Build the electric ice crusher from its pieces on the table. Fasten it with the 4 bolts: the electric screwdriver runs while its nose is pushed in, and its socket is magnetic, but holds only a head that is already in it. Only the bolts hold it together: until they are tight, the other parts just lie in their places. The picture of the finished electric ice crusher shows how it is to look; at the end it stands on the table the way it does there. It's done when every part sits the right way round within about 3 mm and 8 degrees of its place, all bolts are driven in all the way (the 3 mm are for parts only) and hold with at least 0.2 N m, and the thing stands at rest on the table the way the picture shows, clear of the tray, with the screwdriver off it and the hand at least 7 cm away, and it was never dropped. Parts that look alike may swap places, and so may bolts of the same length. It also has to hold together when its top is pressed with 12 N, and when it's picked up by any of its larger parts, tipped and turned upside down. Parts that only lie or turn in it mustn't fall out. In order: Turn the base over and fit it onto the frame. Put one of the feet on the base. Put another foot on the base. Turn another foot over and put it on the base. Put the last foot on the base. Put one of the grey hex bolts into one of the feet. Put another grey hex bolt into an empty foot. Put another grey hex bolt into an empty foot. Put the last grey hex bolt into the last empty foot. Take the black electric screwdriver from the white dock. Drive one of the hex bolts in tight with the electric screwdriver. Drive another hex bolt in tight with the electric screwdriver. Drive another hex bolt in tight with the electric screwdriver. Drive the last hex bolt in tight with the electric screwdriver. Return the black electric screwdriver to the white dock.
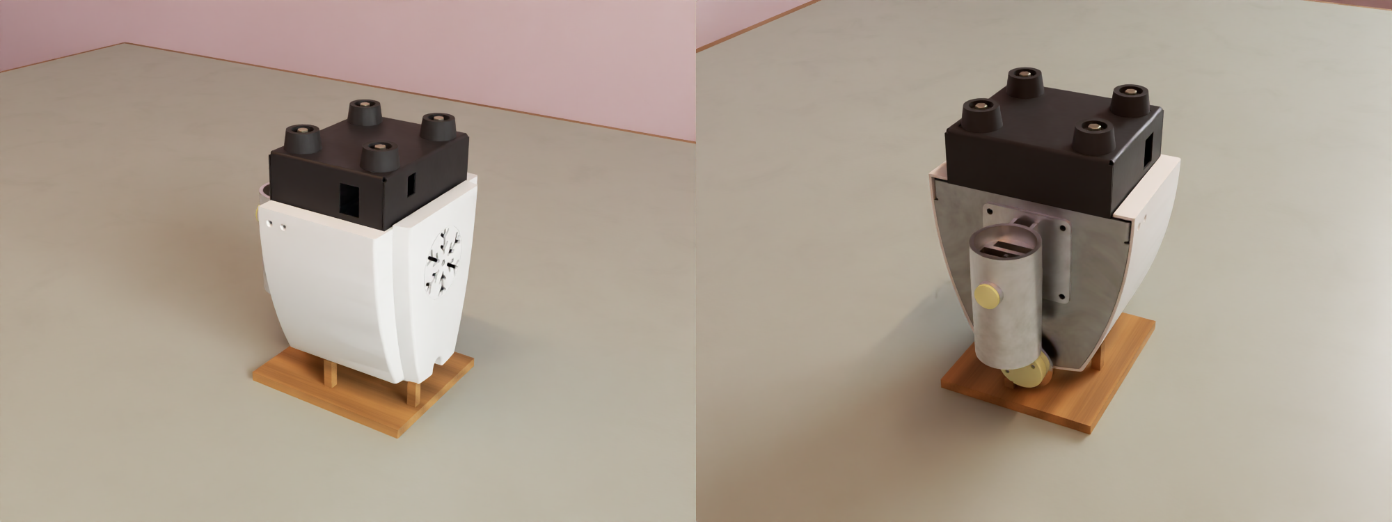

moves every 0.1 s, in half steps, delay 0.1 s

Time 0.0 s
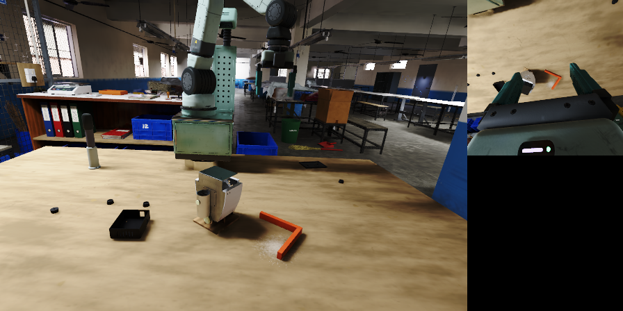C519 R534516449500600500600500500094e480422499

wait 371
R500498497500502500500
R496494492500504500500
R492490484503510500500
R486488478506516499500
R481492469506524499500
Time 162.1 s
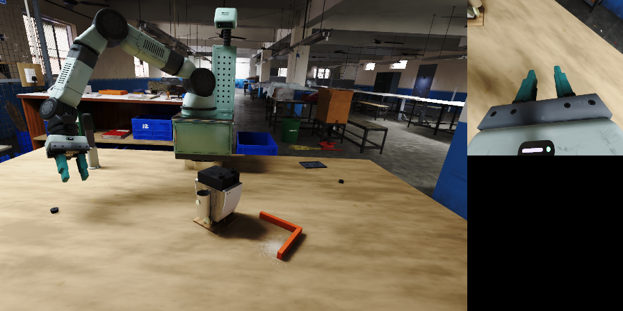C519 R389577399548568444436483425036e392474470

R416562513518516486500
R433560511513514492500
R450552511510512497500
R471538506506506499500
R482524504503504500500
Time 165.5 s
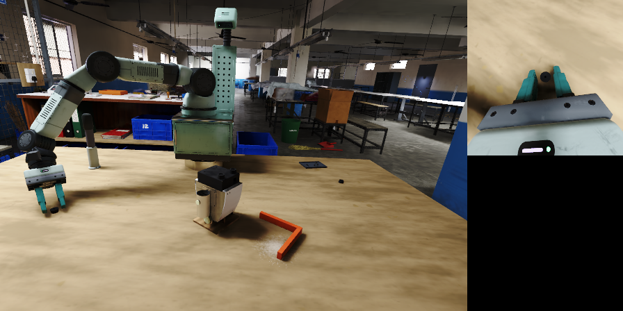C519 R371602402547570447425500433029e386500467

R500500500500502500495
hold
R500500500500500500495
hold
R500500500501500498495
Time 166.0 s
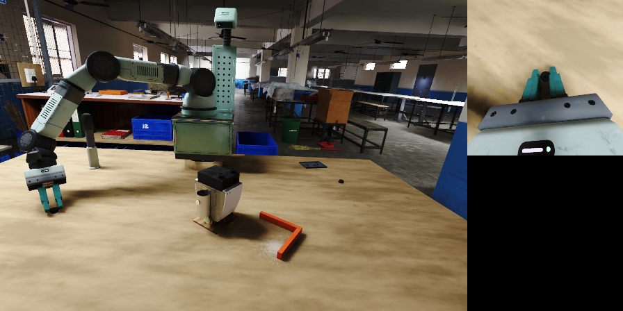C519 R371602402547570447425500434021e386500467

hold
hold
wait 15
R500498500502500504500
R500496500505500506500
R501492498512500511500
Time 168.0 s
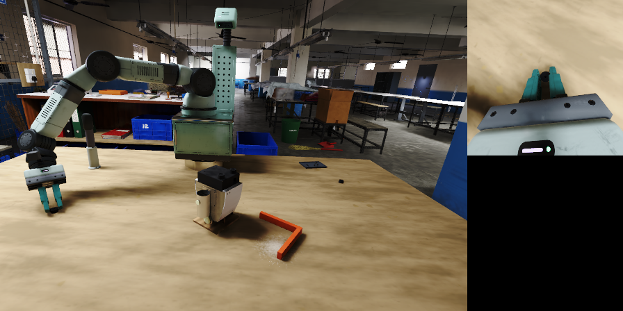C519 R371602402546572448425500434020e387499466

R503492500518500516500
R503496500525498520500
R502498501530498524500
R500500500528500526500
R499502502528500526500
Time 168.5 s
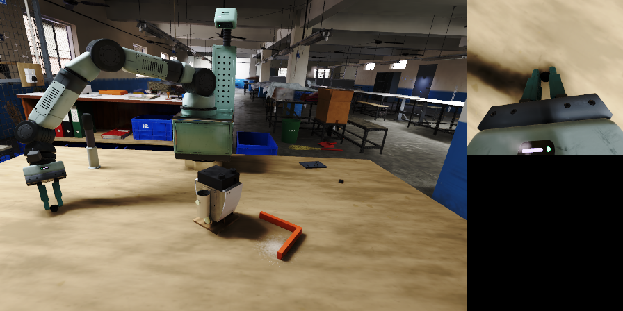C519 R371601402531589466425500434020e397489456

R499502502530500527500
R497500500530500527500
R498500499530500527500
R499502502528500526500
R500502503528500526500
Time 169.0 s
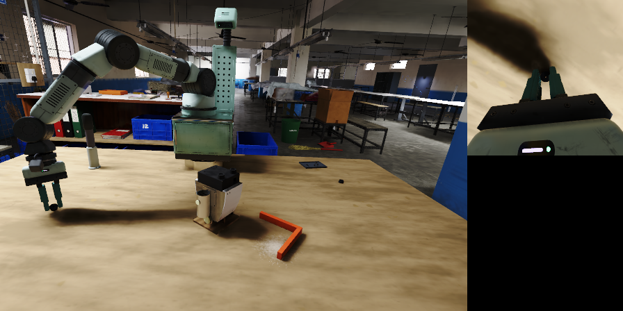C519 R371601402509599491425500434020e414488442

R499502502530500524500
R500502500530500524500
R500502500530500527500
R499502502530500527500
R499502502528500526500
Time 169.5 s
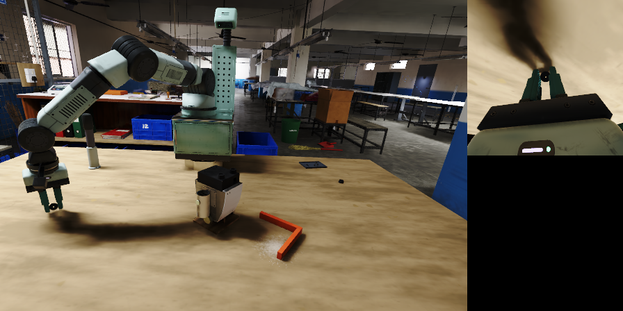C519 R370602402486598517425501434020e431496432

R499502502527500524500
R498504499524500522500
R498504499517500515500
R499504502510500510500
hold
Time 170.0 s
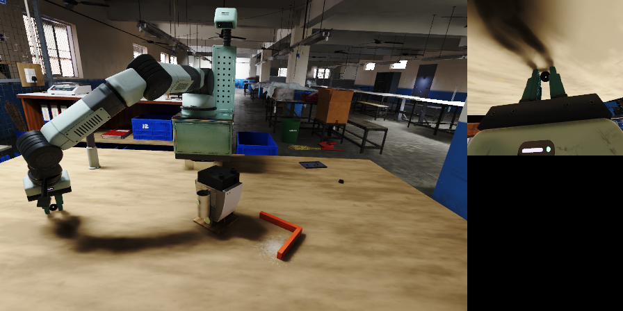C519 R370602402471590534425500434020e440507428

R500502500502500501500
R500500500
hold
hold
hold
hold
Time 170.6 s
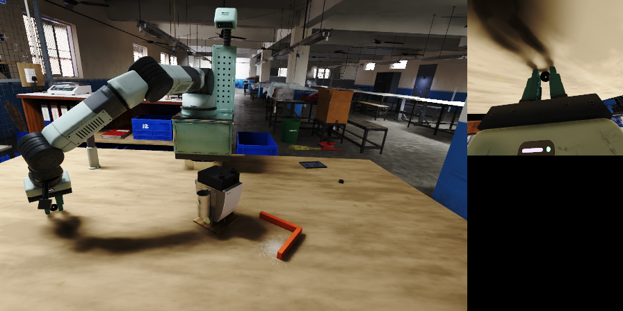C519 R370602403470589534425500434020e440508428

hold
R500502500
hold
R500502500
R500502500
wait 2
R500502500
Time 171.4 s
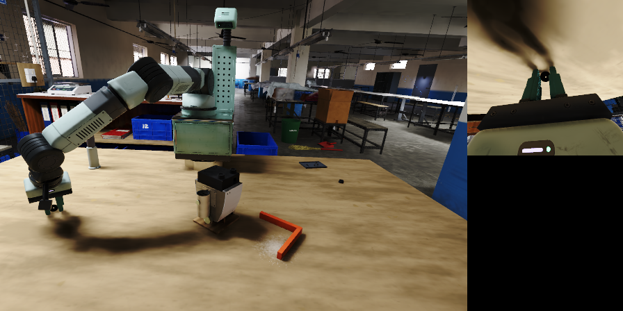C519 R370603403470589534425500434020e440508428

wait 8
R500502500
hold
hold
R500502500
hold
hold
hold
hold
R500500500
hold
hold
hold
hold
hold
Re488492503
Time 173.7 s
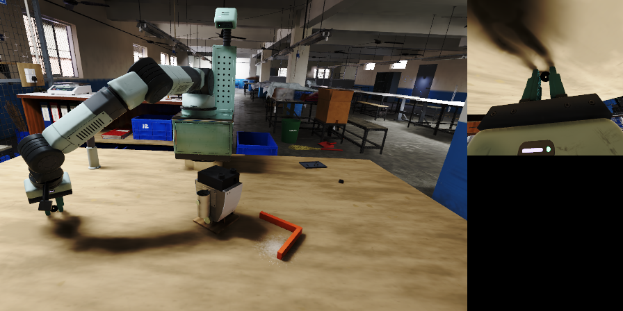C519 R370603403470589534425500434020e440509428

hold
hold
R500502500
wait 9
R500500500
hold
hold
hold
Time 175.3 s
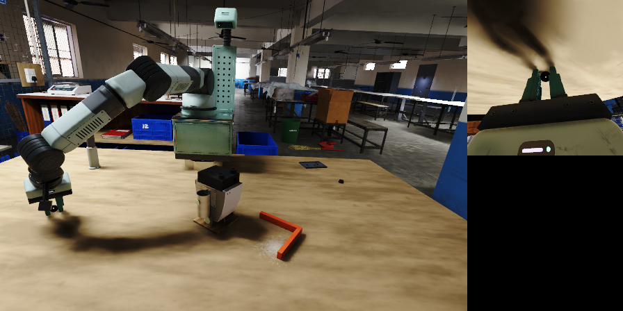C519 R370603403470589534425500434020e438507429

hold
hold
hold
hold
hold
R500502500
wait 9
R500500500
hold
hold
R500502500
hold
hold
hold
hold
Re493496503
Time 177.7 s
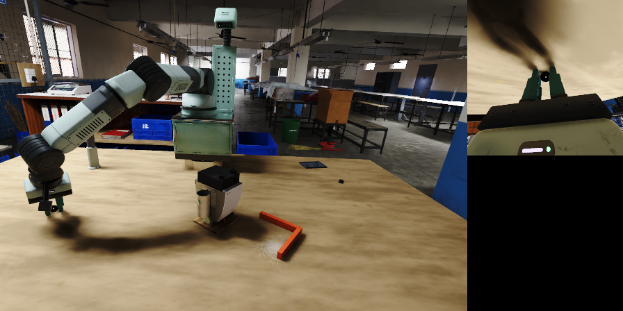C519 R370603403470589534425500434020e438507429

hold
hold
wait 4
R500500500500500500514
R500500500500500500510
hold
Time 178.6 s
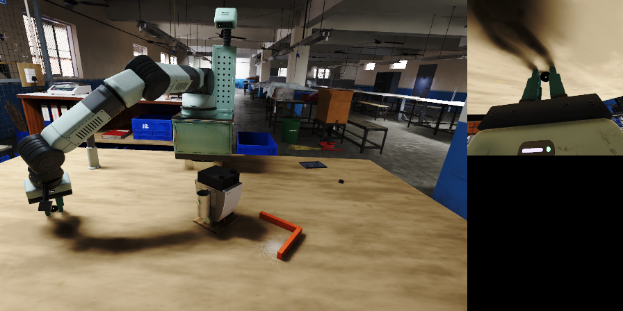C519 R370604403470589534425500434023e438507429

hold
hold
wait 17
R500500500498500499500
R500500500496500495500
R499498502490500490500
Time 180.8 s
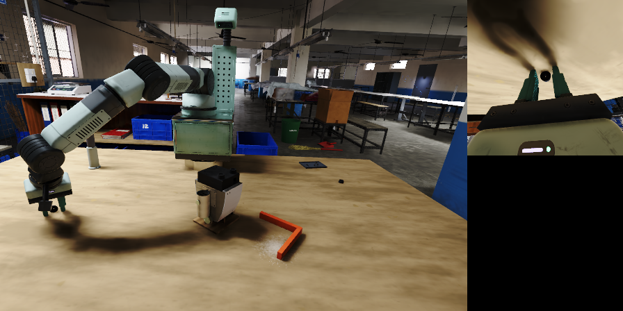C519 R370604403471590534425500434030e437506429

R496498505485500487500
R495496506480500483500
R495498506477500481500
R495498506475500477500
R497500508475500477500
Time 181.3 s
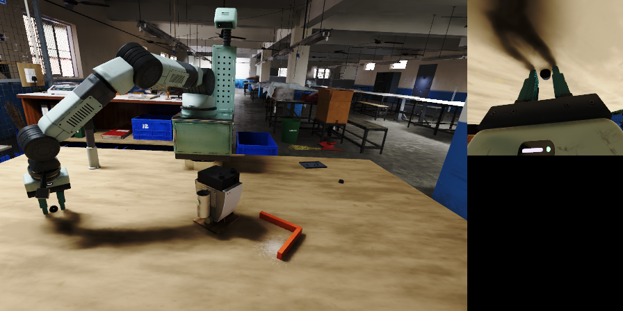C519 R369603404484597519425500434030e428495434

R494500508475500477500
R495502506475500477500
R494500505475500480500
R494500505478500482500
R496500505483500485500
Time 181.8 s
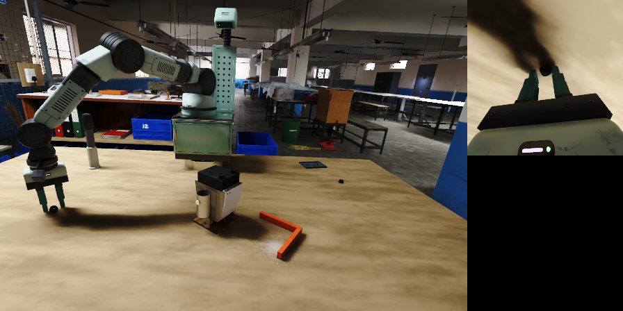C519 R368603405504600496425500434030e412488444

R498500503490500490500
R497498500494500495500
hold
R500500500
hold
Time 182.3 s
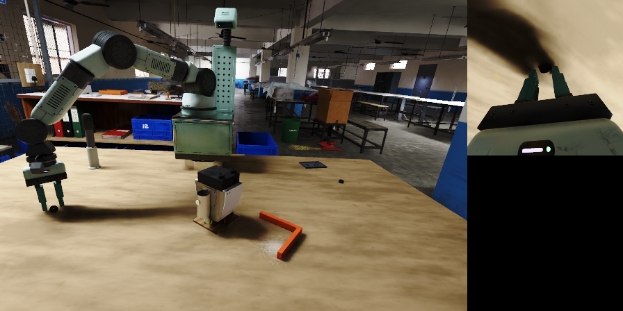C519 R367603406510599489425500434030e408487447

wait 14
R500502500
R498504499
R498504499
R498504499
R500504500500500500495
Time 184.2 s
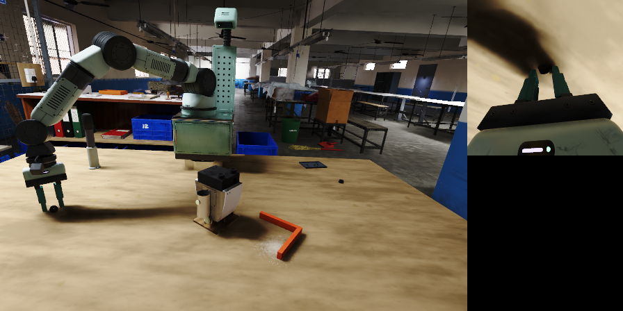C519 R367604406510599489425500434030e407488447

hold
R500500500500500500495
R500500500500500500495
R500500500500500500495
R500500500500500500495
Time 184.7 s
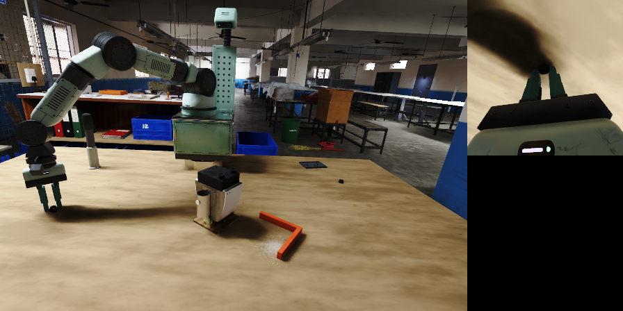C519 R367604406509599489425500434020e407489447

hold
hold
hold
hold
hold
hold
R500500500500500500505
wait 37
R502496501
R503488500
R507472500
R513456499497500500500
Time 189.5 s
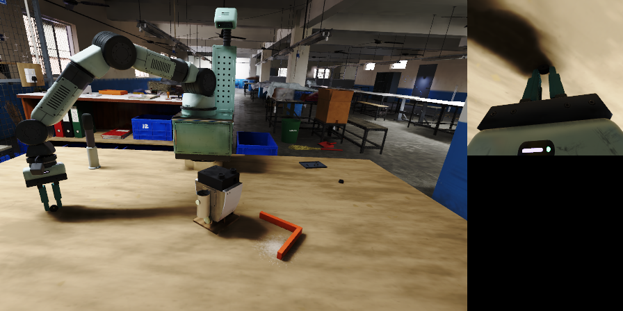C519 R368603406509599489425500434019e408486447

R527442497496498502500
R542434493494494505500
R563430489490492510500
R575432488488488513500
R584444489487484518500
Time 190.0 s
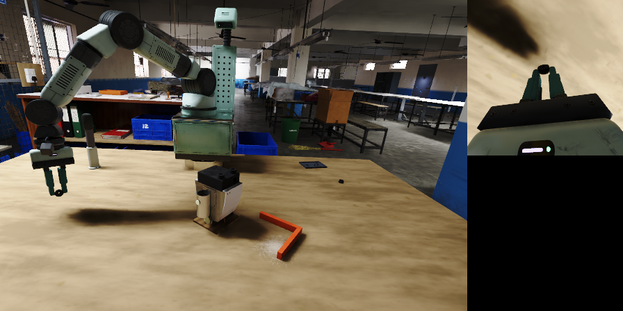C519 R378587404505598483428491431019e418466450

R589454493485482521500
R587460496487482525500
R582460495488480526500
R580464496490478527500
R572472500490478527500
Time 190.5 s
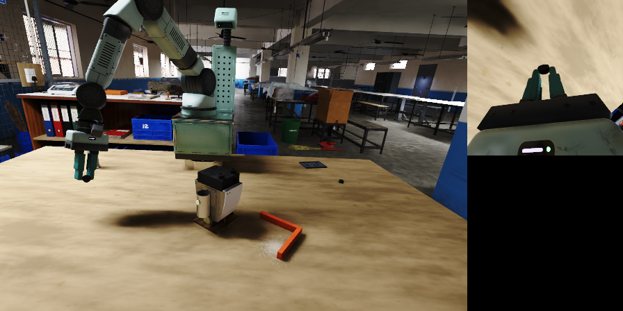C519 R401575402488595471446469422019e432449456

R569476503491478530500
R565478503492478531500
R562480503493478530500
R561480505495478531500
R558482505495478531500
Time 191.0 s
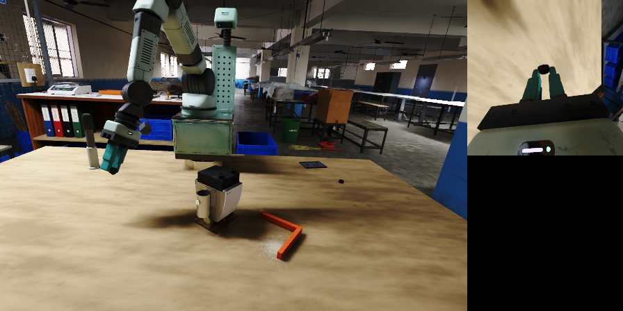C519 R418569403470586459473451417019e449442457

R556486504496478529500
R555486503498478530500
R550484502498480530500
R550484502497480532500
R548488505497480532500
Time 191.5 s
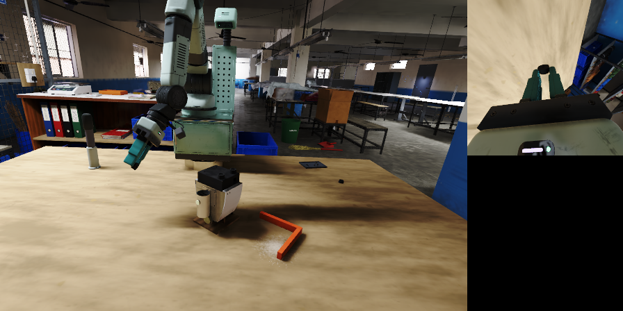C519 R431565404458576450502446416019e464442456

R550486506497478532500
R547486507497478532500
R545486506499480532500
R548488505498480533500
R548490505498482533500
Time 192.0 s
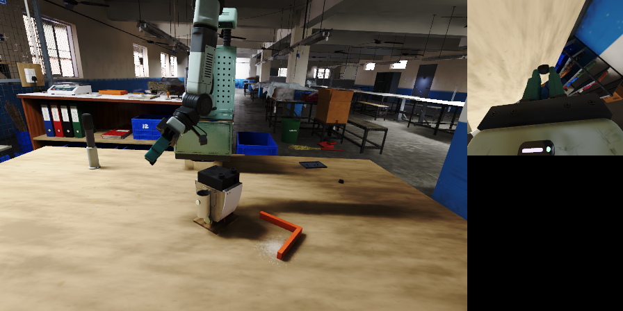C519 R445561406448559438536450421019e484446455

R551490505498482533500
R549488504497482532500
R548490505495482534500
R550492506497484535500
R553492506497486535500
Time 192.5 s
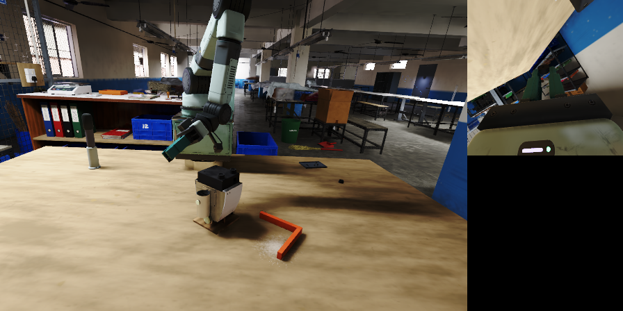C519 R456558407444543429559461430019e498452456

R554490504495486534500
R556490504494486535500
R557490507494490535500
R560492509493492537500
R565500510493494534500
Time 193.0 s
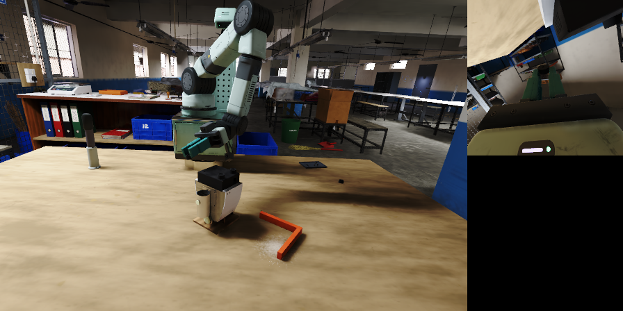C519 R472555409443519420578483440019e519465462

R566508508492496531500
R563516509493498527500
R551518505496498519500
R538518503498500513500
R524516500
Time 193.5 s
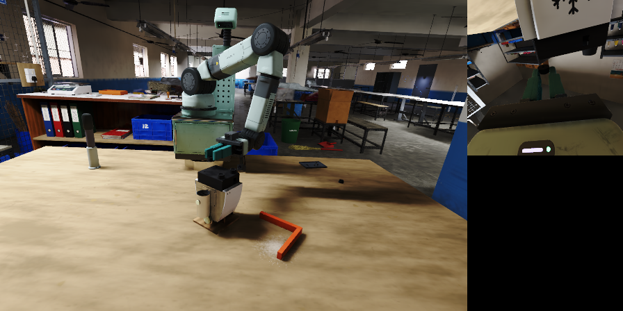C519 R487558410443502418582498443019e530476466

hold
R503504500
hold
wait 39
R500502500
R500504500
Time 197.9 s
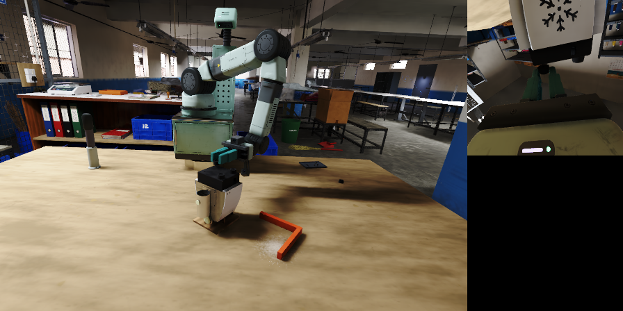C519 R490560411442500418582500442019e532479466

R500506500
R500508500
R500508500
hold
R499502502
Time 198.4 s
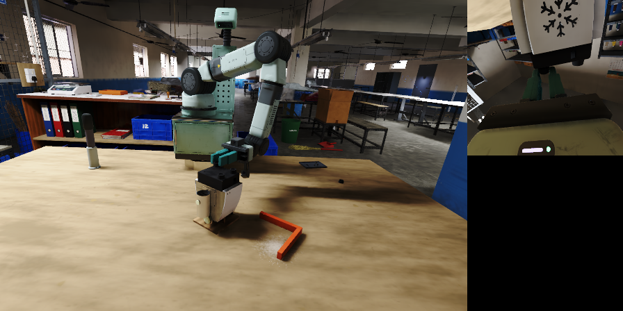C519 R490562410442500418582500442019e532481466

hold
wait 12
R500502500
hold
R500502500
hold
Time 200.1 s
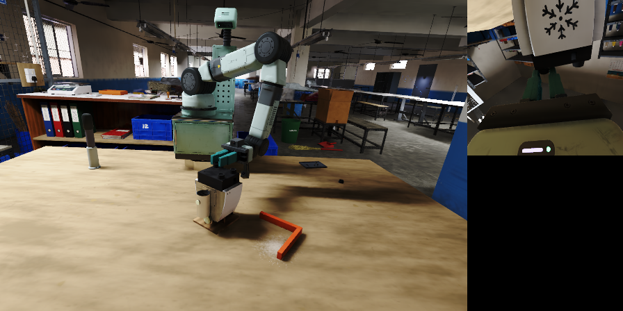C519 R490562411442500418582500442019e532481466

R500502500
hold
hold
R500502500
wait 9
Re507502507
hold
hold
hold
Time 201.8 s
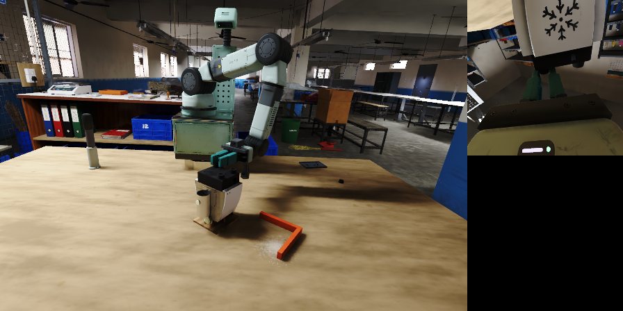C519 R490562411442500418582500442019e533482467

hold
hold
hold
R500502500502500501515
R500502500502500501510
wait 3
